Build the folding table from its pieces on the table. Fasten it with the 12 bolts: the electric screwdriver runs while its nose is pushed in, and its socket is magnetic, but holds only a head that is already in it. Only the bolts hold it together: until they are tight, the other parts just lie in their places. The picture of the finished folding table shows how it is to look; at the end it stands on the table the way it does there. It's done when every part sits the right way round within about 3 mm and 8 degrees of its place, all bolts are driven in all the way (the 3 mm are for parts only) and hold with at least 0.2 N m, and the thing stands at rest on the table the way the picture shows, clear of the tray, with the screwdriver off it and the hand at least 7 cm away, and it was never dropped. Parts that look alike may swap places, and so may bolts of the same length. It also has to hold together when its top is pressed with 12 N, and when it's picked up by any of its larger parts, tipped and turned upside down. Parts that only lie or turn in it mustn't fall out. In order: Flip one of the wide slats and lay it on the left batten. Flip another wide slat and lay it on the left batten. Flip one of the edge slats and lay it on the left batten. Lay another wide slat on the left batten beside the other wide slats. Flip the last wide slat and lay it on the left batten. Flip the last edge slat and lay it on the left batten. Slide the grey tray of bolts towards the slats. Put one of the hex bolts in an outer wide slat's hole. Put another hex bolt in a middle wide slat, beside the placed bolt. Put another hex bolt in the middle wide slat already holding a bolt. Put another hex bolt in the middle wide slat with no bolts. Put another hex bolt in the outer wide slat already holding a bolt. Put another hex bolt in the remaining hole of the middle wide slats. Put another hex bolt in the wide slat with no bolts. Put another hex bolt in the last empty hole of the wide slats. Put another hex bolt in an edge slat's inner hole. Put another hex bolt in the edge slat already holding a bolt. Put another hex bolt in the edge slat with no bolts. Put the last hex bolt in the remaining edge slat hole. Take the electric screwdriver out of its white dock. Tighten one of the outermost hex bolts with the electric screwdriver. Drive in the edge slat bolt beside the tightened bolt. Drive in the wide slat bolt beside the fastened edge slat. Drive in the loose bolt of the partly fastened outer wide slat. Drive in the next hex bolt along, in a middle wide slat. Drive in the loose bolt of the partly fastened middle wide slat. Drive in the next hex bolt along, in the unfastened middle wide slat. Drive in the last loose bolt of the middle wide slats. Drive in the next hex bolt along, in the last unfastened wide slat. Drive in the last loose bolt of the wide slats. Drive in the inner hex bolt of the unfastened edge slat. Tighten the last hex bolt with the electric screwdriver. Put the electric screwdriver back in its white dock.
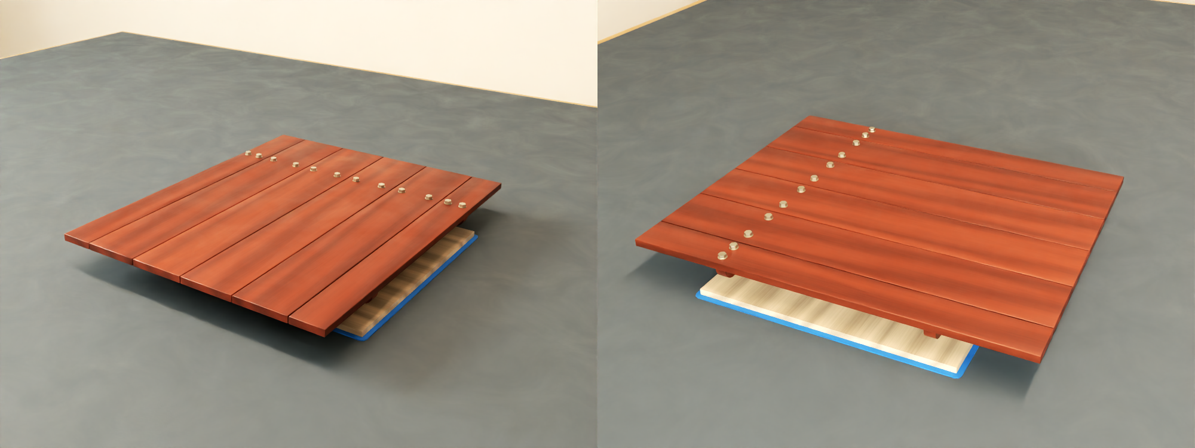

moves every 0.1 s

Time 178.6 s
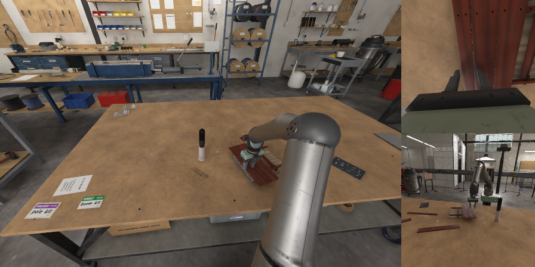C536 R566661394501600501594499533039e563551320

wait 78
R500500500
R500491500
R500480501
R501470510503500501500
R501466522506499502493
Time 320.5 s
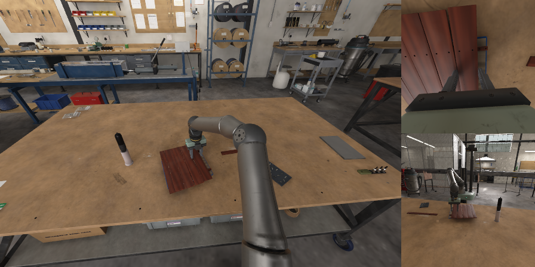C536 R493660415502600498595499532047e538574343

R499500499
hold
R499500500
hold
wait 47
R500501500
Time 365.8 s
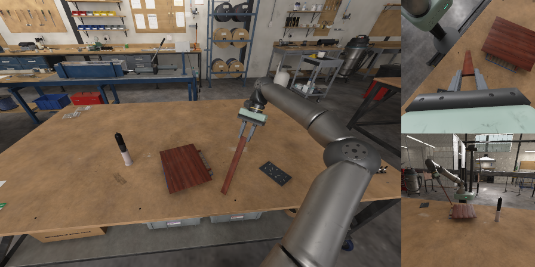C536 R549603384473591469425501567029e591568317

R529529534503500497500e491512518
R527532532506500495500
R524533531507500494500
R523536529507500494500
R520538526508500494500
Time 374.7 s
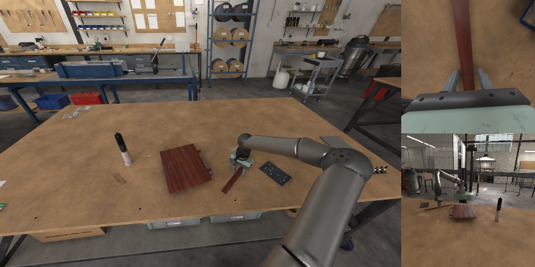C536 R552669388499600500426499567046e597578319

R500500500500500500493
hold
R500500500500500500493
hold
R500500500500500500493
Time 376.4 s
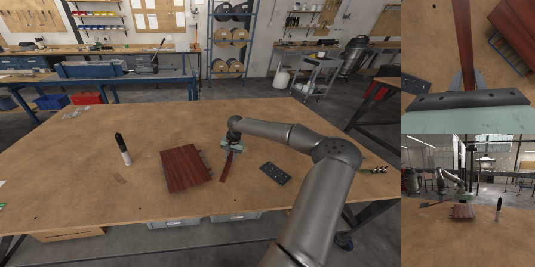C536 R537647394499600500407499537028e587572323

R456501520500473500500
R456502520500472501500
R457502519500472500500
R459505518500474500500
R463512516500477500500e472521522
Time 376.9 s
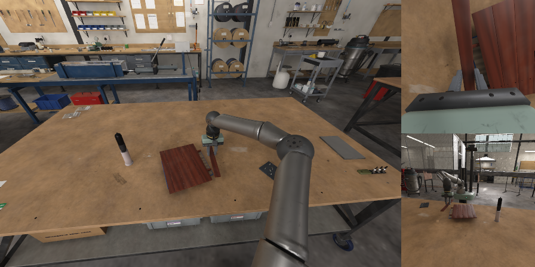C536 R514648404499600499401499486028e572582339

R470519513500481500500
R483522508501489500500
R493521503501496501500
R499514501
R500508500
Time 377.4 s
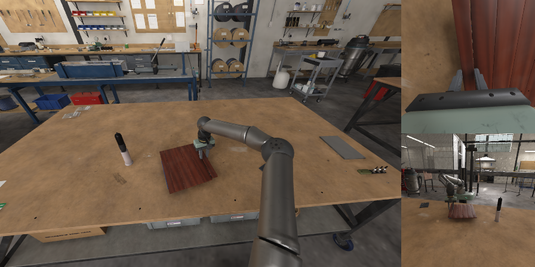C536 R505658408499600499405499467028e565589344

R500503500
hold
hold
R500500500
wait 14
R500501500
hold
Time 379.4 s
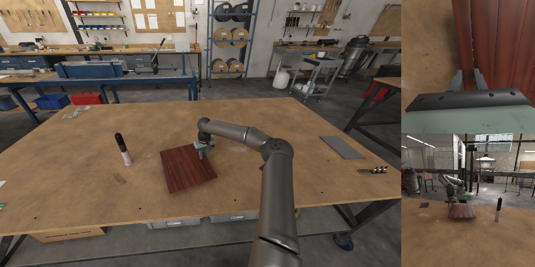C536 R505660408499600499405499468028e565590345

R500502499
R500502499500500500515
R500501500500500500511
hold
hold
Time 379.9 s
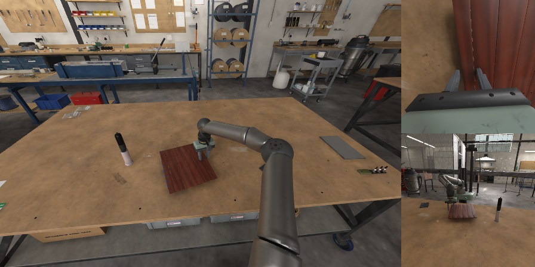C536 R505660408499600499405499468039e565590345

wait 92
R500498500
R501489500
R504479499500503500540
R516474496500514500540e511485490
R528476494500524500540
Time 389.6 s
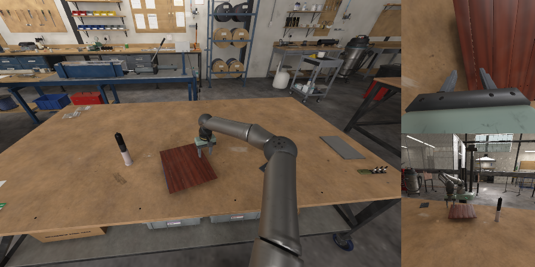C536 R508652407499600500403499477069e567585342

R538484493500531500540
R542493492500534499531e526485481
R544500492500535499500
R543501493500535500500
R543501493500536500500
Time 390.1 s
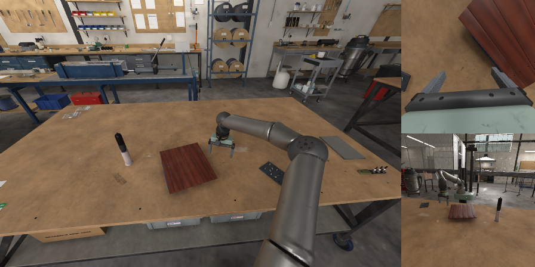C536 R529649404499600501408499539110e580577332

R543501493500536500500e519491481
R543501491500535500500
R543500489500535500500
R542500489499535500500
R541501490499535500500e513491482
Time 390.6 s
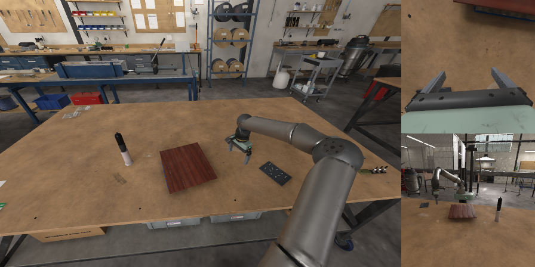C536 R552649399499600501454499589110e590571321

R542500491500535499500
R542499490500535499500
R541499491500535500500e508493484
R542498492500535500500
R543498492500536500500
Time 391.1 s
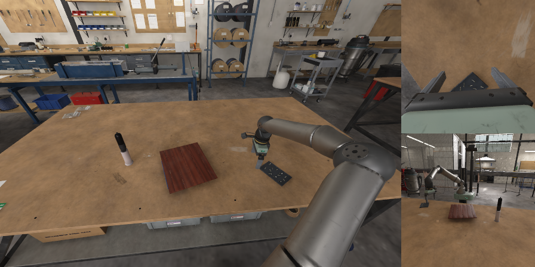C536 R576648396500600501520499598110e595566311

R543499491500536499500e507495488
R544501491499535499500
R543504493500534500500
R536515494500529500500
R529526494500523500500
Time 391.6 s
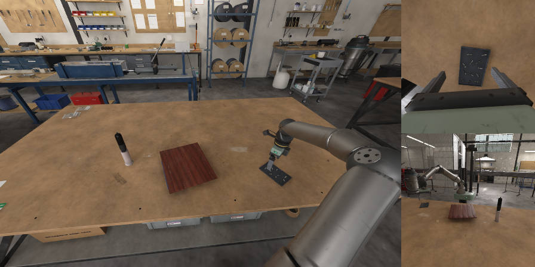C536 R597650393501600501572499570110e598566306

R518533496500515500500
R509533497500508499500e508515505
R503528499
R501522499
R500514500500500500500
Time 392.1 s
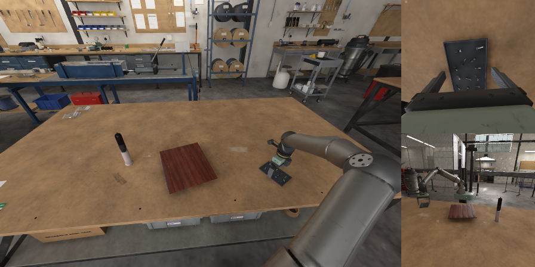C536 R605667391501600500584499554110e602573309

R500507500
R500502500
hold
hold
hold
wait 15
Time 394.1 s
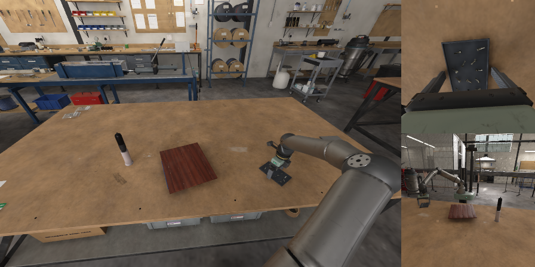C536 R605669391501600500584499554110e602573309

R500500500500500500460
R500500500500500500460
R500500500500500500490
R500500500500500500490
R500500500500500500490
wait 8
R499499500
R495495501
R489492502
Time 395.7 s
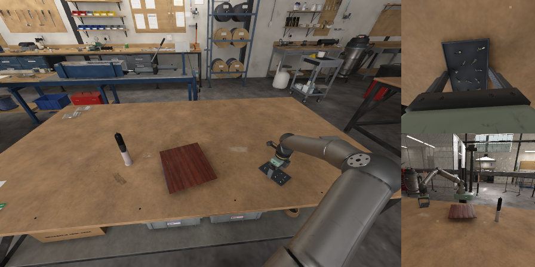C536 R603668391501600500584499554096e602573309

R480491504
R473492505
R470495504
R470496504
R471497504e491498507
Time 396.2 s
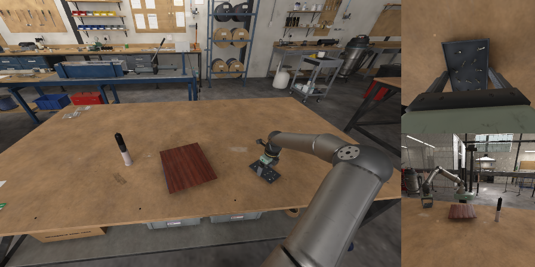C536 R590667393501600500584499554096e596569312

R470497506
R470497505
R470497505
R471497503
R470498503
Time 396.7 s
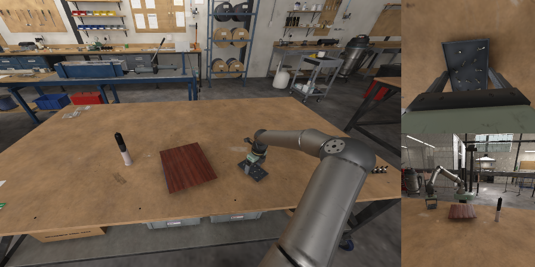C536 R572666396501600500584499554096e590567317

R470497504
R471497504e490499509
R471496503
R470496503
R470496504
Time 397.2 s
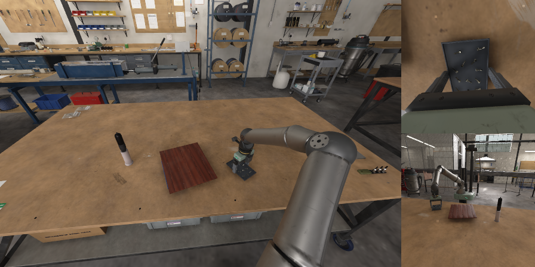C536 R556666398501600500584499554096e583566322

R473497504
R480499503
R487500502
R494501501
R498501501
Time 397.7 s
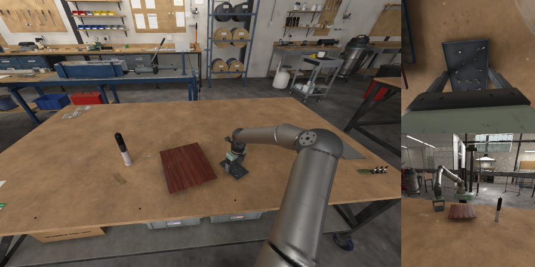C536 R547668399501600500584499554096e578567326

R500500500
R500500499
R500500499
R500500499
hold
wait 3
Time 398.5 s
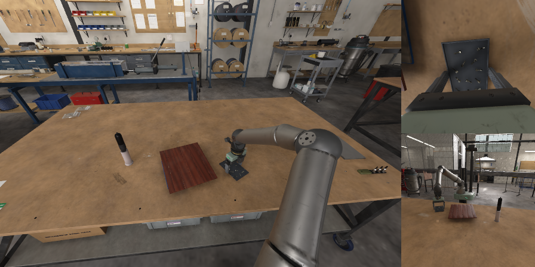C536 R547669399501600501584499554096e578567327

hold
hold
hold
hold
R500502500500500500514
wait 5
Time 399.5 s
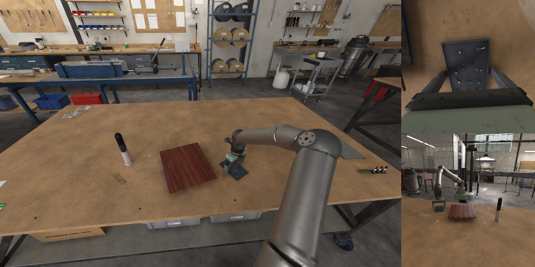C536 R547669399501600501584499554110e578567327

hold
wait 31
R500493500
R500482501500501500500e502493494
R498475502503510501500
R493475503507524503460
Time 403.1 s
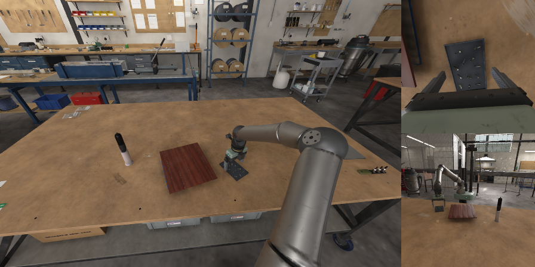C536 R547661400500600504590498544108e578564324

R490484503510533504460
R490497504511536503460
R492509503510530502460
R493517502507520501460
R497517501503510501482e493503506
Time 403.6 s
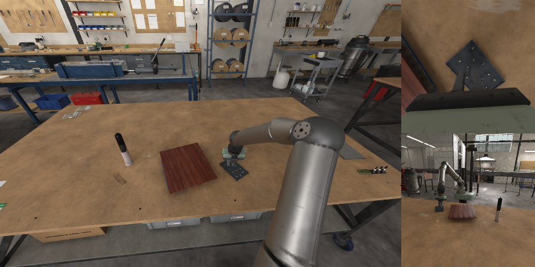C536 R543663401502598520600500494011e568554321

R499511500501503500500
R500505499
R499503500
R500504501
R500503500
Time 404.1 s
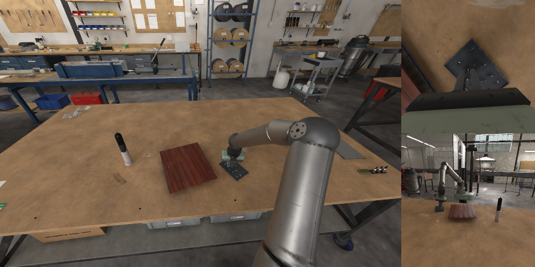C536 R543666401502598521600500492011e568556323

R500502500
R501503500
R500504500
R500503500
R500502500
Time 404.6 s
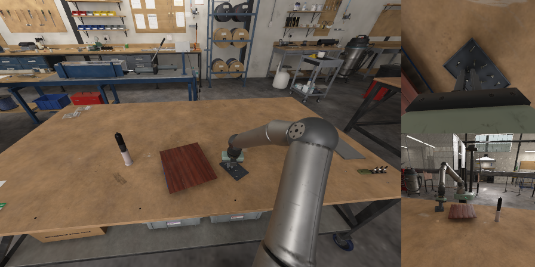C536 R543668401502598521600500493011e568556323

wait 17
R500500500500500500489
hold
hold
hold
hold
hold
hold
hold
hold
hold
hold
hold
hold
R499497500
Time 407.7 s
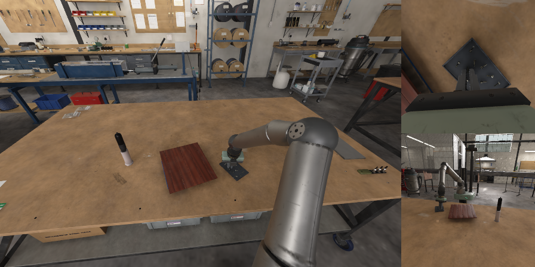C536 R543668401502598521600500493006e567557323

R499487500
R499475500499501500500
R496463501497504500500e500489489
R490459504493508501500
R482465507488513502500
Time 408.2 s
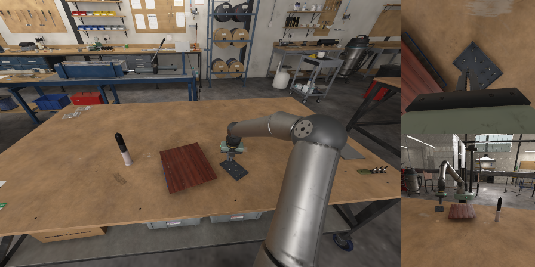C536 R540651402502599513599500483006e567552319

R474475510483518503500
R467486511480521505500
R465494512479523507500
R465498513479524509500
R465499514479525512500
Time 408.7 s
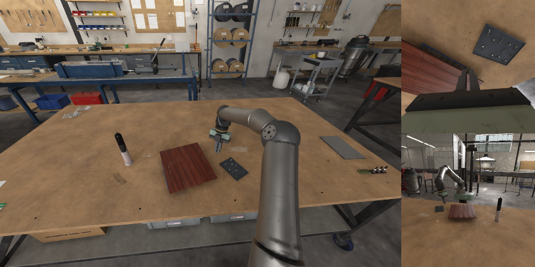C536 R523645410487596477583498445006e557567336

R466499515481525514500
R466499516482525515500
R466499516484526517500
R466500517486526519500e505537513
R467500516487526520500
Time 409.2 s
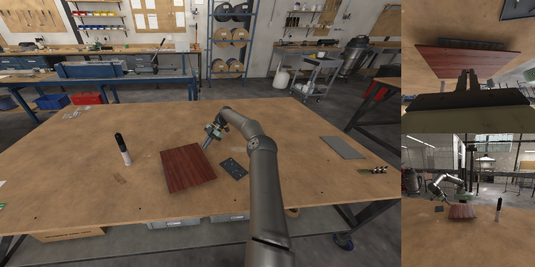C536 R506645418444575466549497413006e553589348

R468501516489526522500
R468500516492526523500
R470504515494525522500
R474513512496523520500
R481520509498519517500
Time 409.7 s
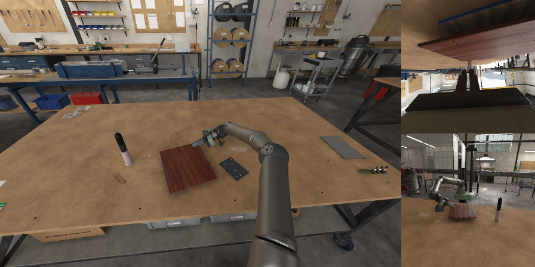C536 R491651423410542490509496400006e565597347

R489523505499511510500
R495522502500505504500
R498515500
R500508499
R500504499
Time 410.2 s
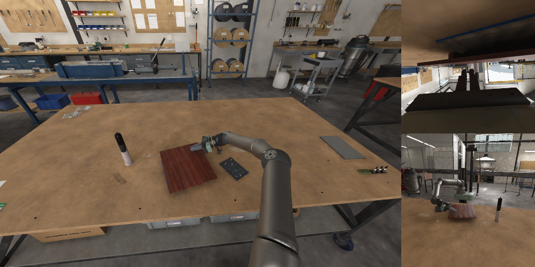C536 R489659424407536497502496400006e569604347

R500503500
R500502500
hold
R500501499
hold
